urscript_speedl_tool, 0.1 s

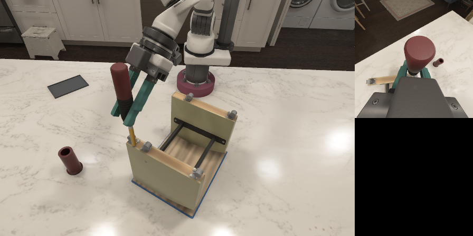R -98 313 305, -44 74 -50, -74 1 67, 29. Camera 610, 3 72 69, 100 -4 0

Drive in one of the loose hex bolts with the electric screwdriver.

speedl(in_tool([0.001, -0.011, 0.001, 0.00, 0.00, 0.00]), a=5)
rq_move(255)
